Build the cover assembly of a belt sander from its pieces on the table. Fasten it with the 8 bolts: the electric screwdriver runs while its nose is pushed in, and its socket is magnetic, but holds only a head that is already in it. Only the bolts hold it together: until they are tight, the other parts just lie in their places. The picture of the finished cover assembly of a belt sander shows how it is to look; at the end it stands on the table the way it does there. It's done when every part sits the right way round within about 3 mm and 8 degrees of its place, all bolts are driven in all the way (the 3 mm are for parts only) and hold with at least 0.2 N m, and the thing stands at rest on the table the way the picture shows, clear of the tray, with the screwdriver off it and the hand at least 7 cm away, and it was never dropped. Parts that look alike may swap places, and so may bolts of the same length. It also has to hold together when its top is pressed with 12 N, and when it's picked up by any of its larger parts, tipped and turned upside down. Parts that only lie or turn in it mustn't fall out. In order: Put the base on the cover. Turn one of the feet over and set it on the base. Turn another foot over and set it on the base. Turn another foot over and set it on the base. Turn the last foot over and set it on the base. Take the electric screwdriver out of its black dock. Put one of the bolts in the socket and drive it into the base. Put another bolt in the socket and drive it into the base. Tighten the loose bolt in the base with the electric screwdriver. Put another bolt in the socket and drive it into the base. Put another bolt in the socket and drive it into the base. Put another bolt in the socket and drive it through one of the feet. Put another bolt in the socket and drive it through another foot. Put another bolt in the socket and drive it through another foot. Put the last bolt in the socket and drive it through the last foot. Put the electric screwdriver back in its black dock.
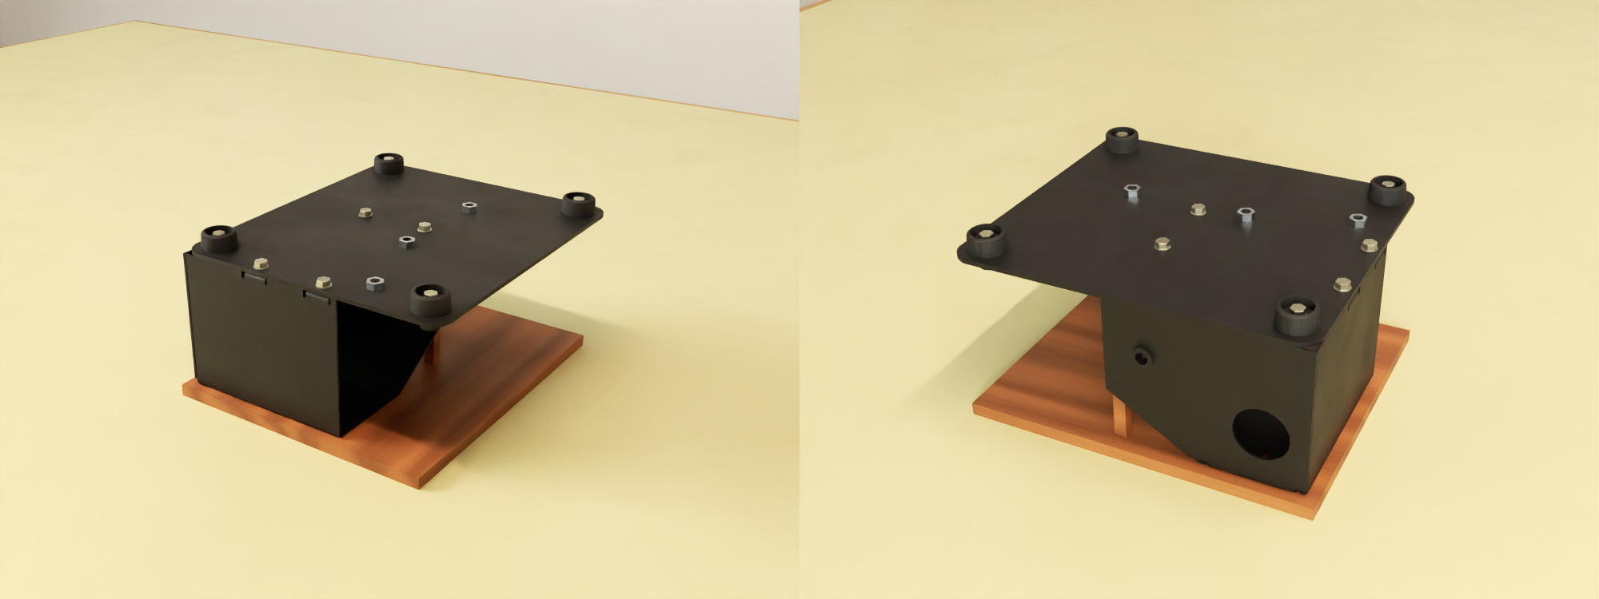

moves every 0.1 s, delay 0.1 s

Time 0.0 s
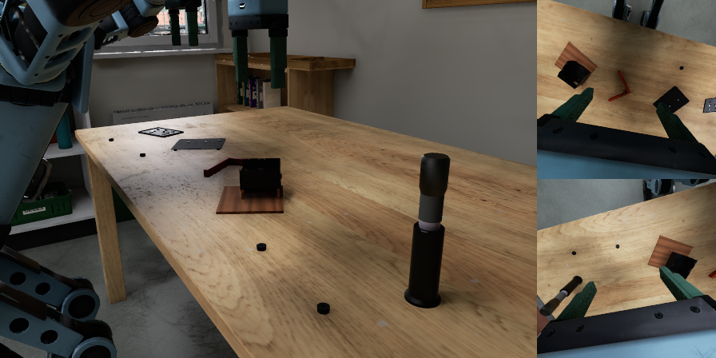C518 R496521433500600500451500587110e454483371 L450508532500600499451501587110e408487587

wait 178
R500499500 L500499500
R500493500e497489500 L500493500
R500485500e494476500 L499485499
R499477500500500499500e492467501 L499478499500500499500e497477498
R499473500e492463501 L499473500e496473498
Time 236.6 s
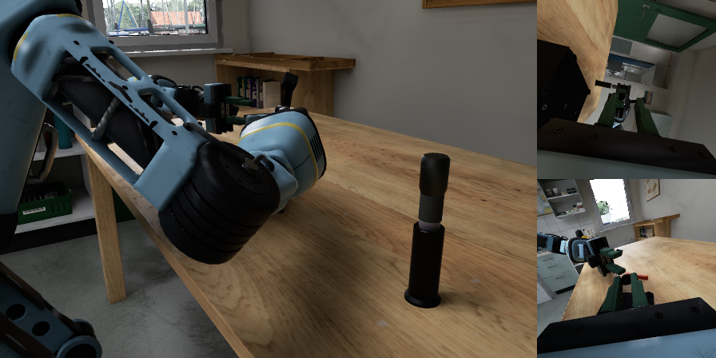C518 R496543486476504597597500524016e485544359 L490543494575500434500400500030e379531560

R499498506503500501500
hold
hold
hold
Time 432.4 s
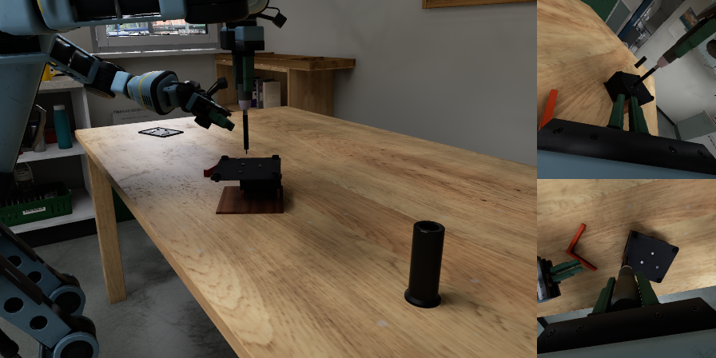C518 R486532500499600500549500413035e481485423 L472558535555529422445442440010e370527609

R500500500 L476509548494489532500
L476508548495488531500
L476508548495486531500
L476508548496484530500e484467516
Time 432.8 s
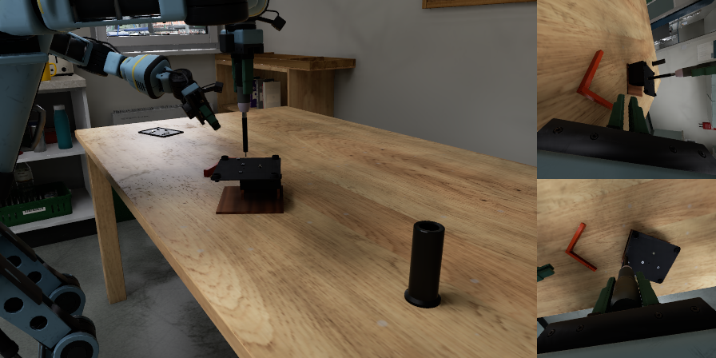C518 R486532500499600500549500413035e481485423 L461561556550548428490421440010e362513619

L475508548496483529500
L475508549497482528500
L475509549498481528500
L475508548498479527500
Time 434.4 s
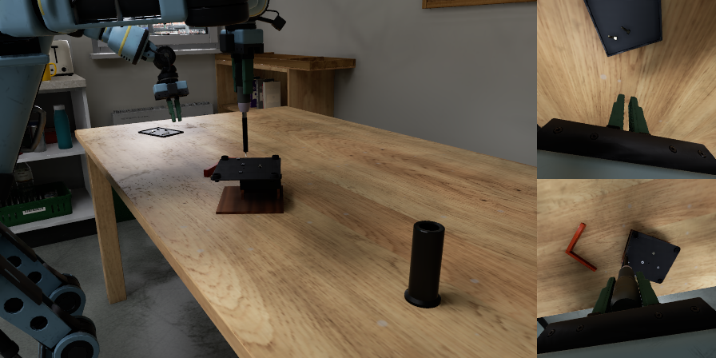C518 R486532500499600500549500413035e481485423 L417574643514597481587497549010e346487626

L476508547508471512500
L479510541508474509500
L484512532507480506500
L489515521505487504500
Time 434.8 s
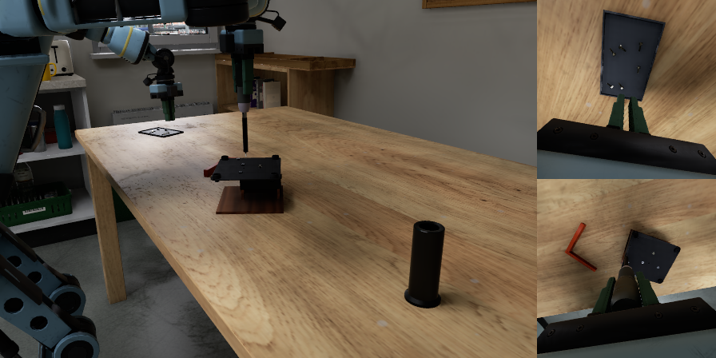C518 R486532500499600500549500413035e481486423 L407578662503600496560502580010e348490626

L495516512503493503500
L498514505501497501500
L499510501
L500505500501500500500
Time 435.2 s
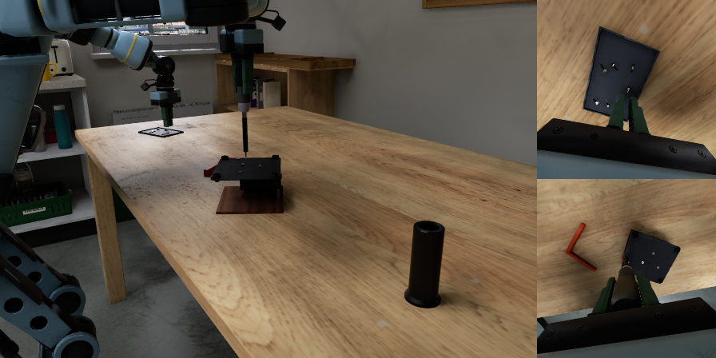C518 R486532500499600500549500413035e481486423 L405584667500600499552501586010e351494625

L500502499
hold
L500500500
hold
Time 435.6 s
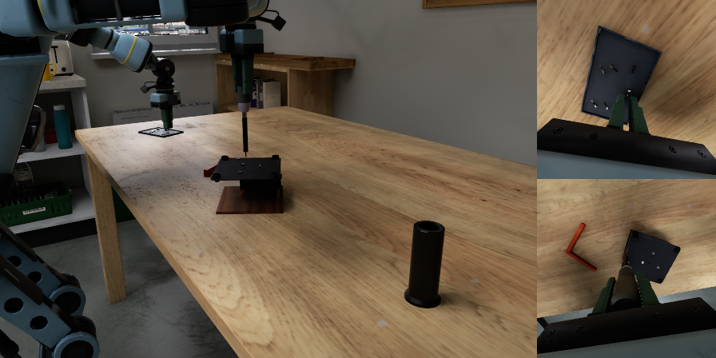C518 R486532500499600500549500413035e481486423 L405585666500600500552500586010e351494625

hold
hold
hold
hold
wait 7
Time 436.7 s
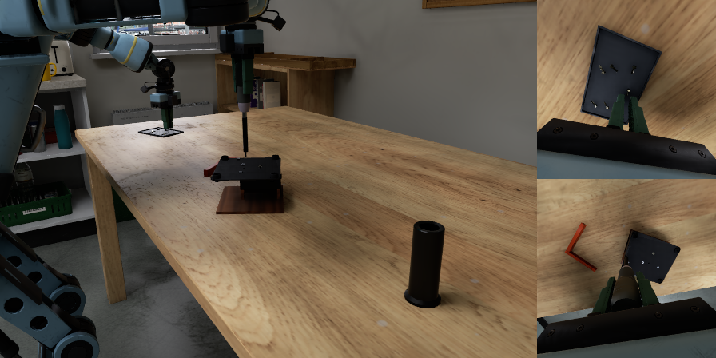C518 R486532500499600500549500413035e481486423 L405585666500600500552500585010e351494625

hold
hold
hold
hold
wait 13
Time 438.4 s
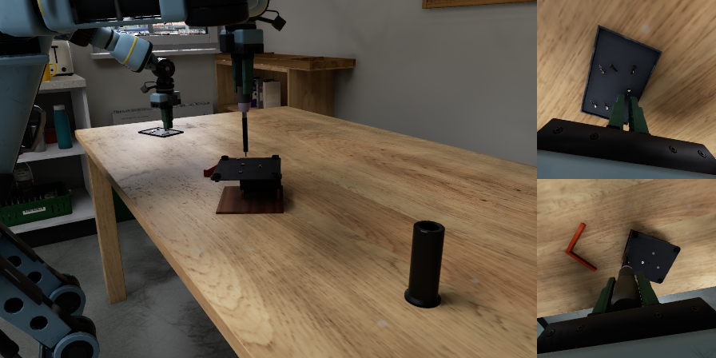C518 R486532500499600500549500413035e481486423 L405585666500600500552500585010e351494625

hold
hold
hold
hold
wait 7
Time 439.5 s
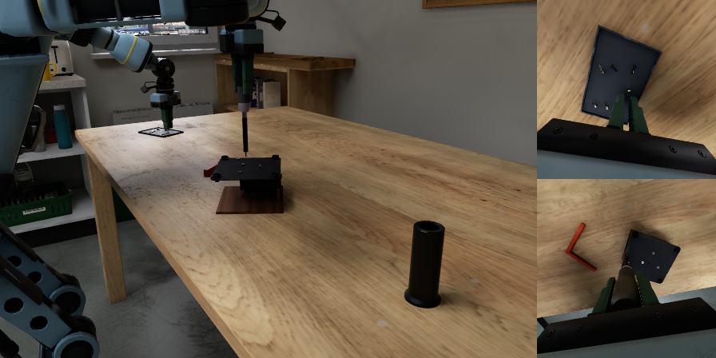C518 R486532500499600500549500413035e481486423 L405585666500600500552500585010e351494625

hold
hold
hold
hold
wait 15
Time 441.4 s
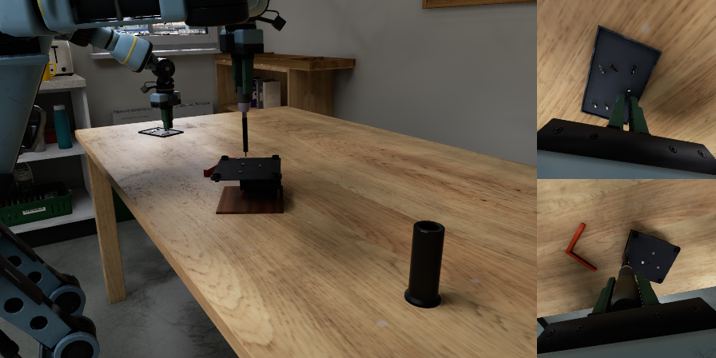C518 R486532500499600500549500413035e481486423 L405585666500600500552500585010e351494625

hold
hold
hold
hold
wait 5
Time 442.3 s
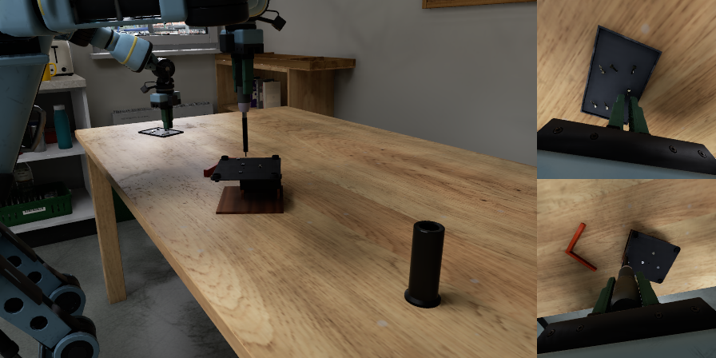C518 R486532500499600500549500413035e481486423 L405585666500600500552500585010e351494625

hold
hold
hold
hold
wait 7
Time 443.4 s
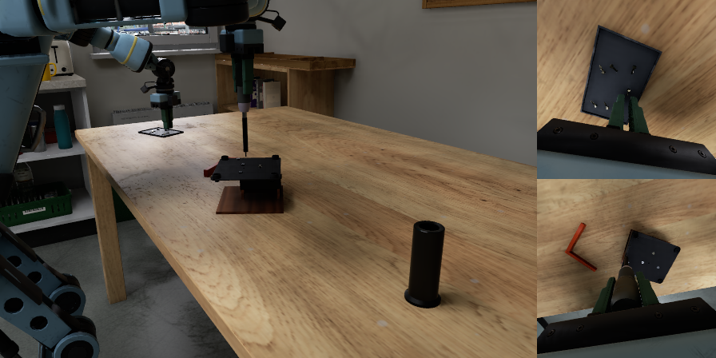C518 R486532500499600500549500413035e481486423 L405585666500600500552500585010e351494625

hold
hold
hold
hold
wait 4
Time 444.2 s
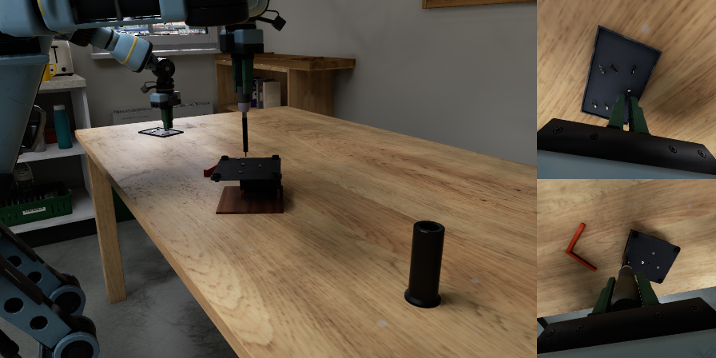C518 R486532500499600500549500413035e481486423 L405585666500600500552500585010e351494625

hold
hold
hold
hold
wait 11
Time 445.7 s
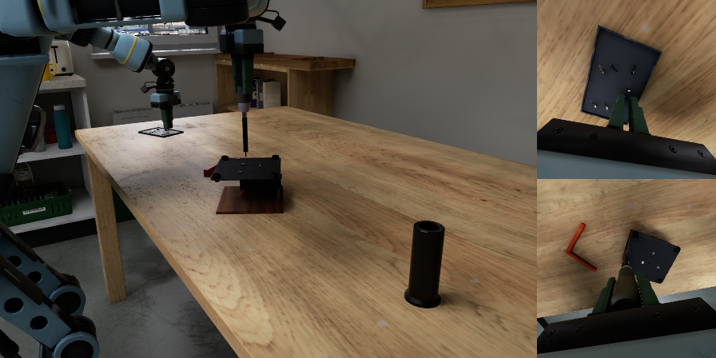C518 R486532500499600500549500413035e481486423 L405585666500600500552500585010e351494625

hold
hold
hold
hold
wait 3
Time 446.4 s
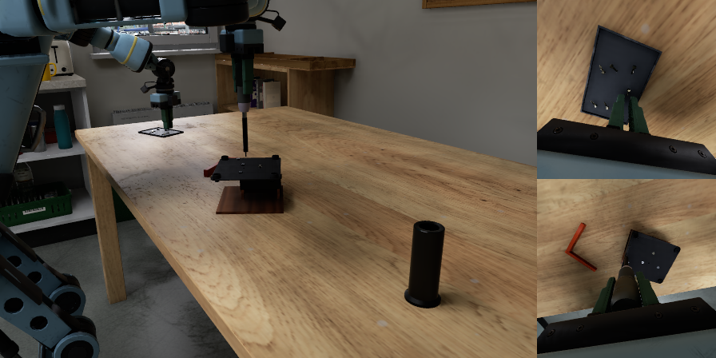C518 R486532500499600500549500413035e481486423 L405585666500600500552500585010e351494625

hold
hold
hold
hold
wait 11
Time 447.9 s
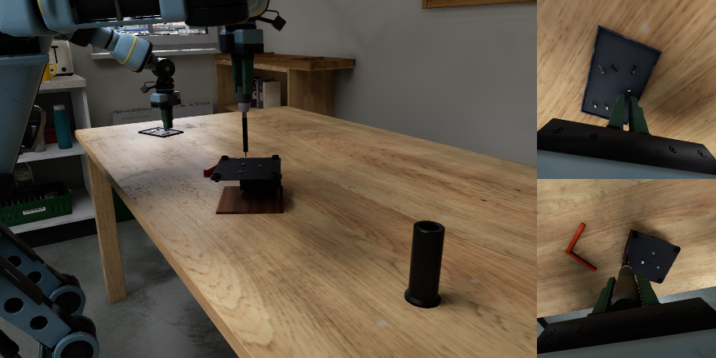C518 R486532500499600500549500413035e481486423 L405585666500600500552500585010e351494625

hold
hold
hold
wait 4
L500502500500501500500
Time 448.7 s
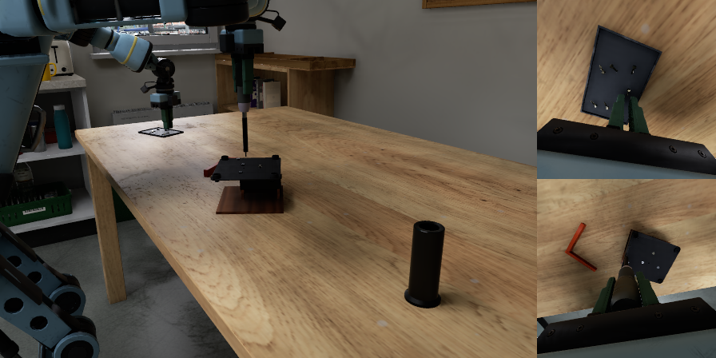C518 R486532500499600500549500413035e481486423 L405585666500600500552500585010e351494625

R501500500 L500504500500503500500
L500506501
R501500500 L500506501500502500500
R501500500 L500506500
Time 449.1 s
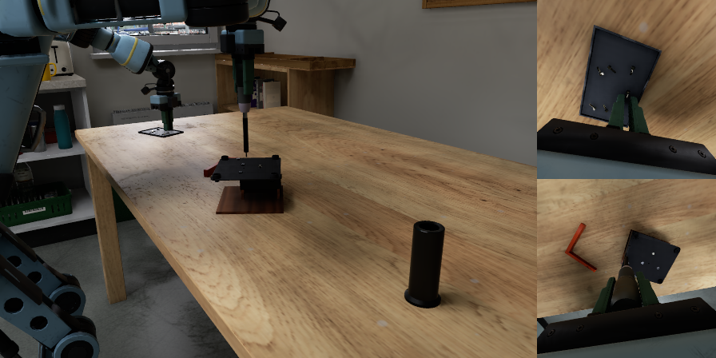C518 R486533500499600500549500413035e481486423 L405587667500600500555500584010e352495625

R500500500 L499504500500500500491
R500501500 L500502500
hold
R500501501
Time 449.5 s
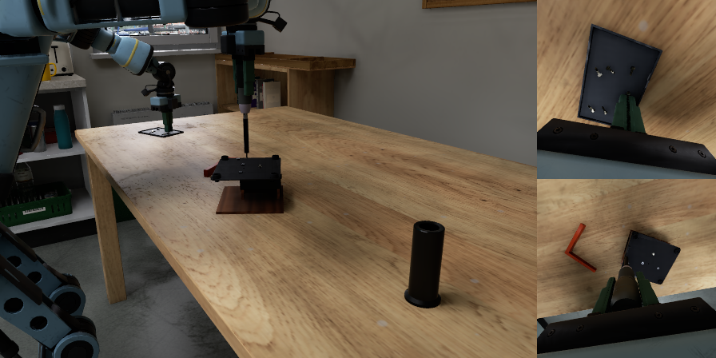C518 R486533500499600500549500413035e481486423 L405588667500600500555500584002e353496625

R500501501
R499501500
hold
R499500499
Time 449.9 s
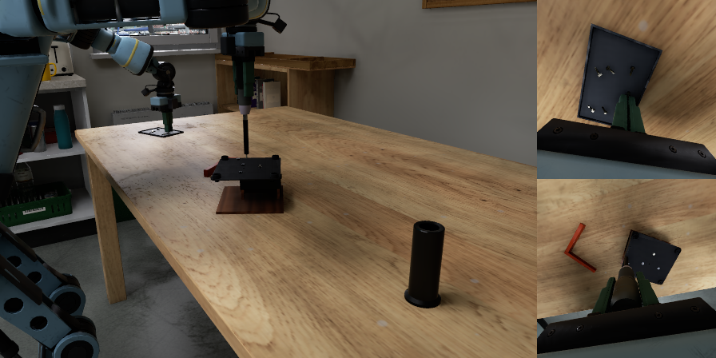C518 R486534500499600500549500413035e481486423 L405588667500600500555500584002e353496625

hold
R500500500
hold
hold
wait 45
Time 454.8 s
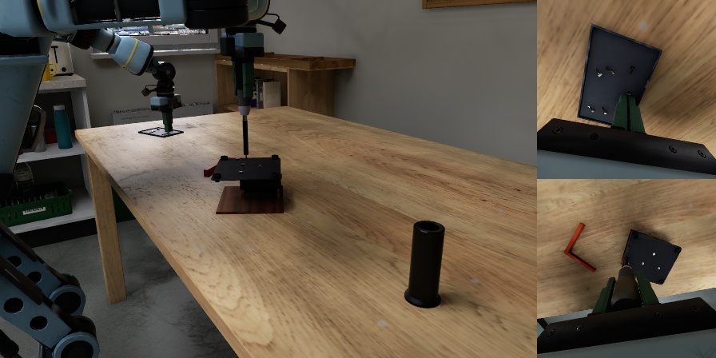C518 R486534500499600500549500413035e481487423 L405588667500600500555500584002e353496625

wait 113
R500500500 L499501500
R500502500 L499498500
R499503500 L500494499499501500500
L502487495499503500500
R499500499 L505484489498507499500
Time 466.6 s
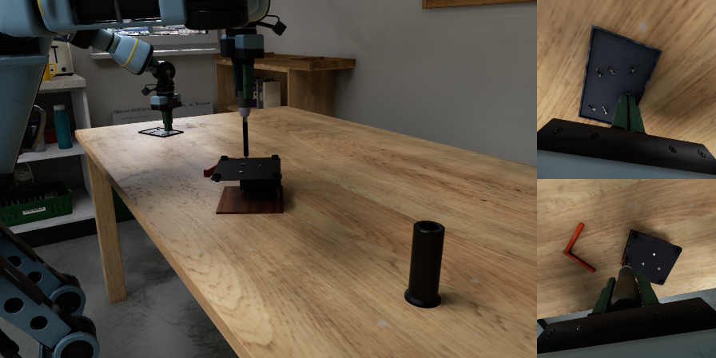C518 R486535500500600500549500413035e481487423 L405586666500600499556501583002e351494625

L510484481497513499500
R501500499 L515486472496519498500
R502500499 L520490462494525497500
R502500500 L524494456493530497500
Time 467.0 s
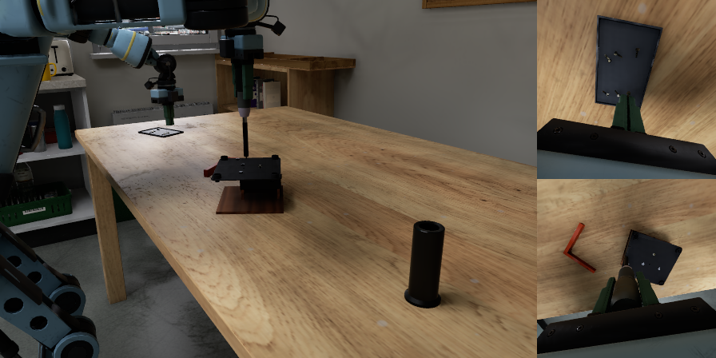C518 R486535500499600501549501413035e481487423 L410580656502600494574503568002e349490626

R501500502 L526495453493531496500
R499500502 L526495453493531494500e510497498
R498499502 L525495454493531493500
R497499500 L525494454494531493500
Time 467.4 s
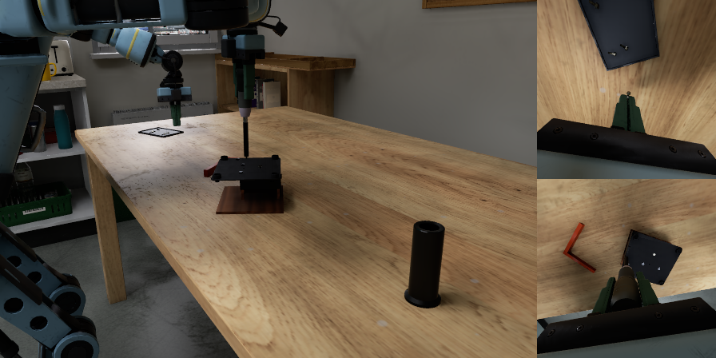C518 R486535500499600500549500413035e481487424 L421577636503598483597501526002e354490625

L524495454494530492500
R499500498 L524495455494530491500
R500500497 L524495454494530490500
R501500498 L525494454494530489500
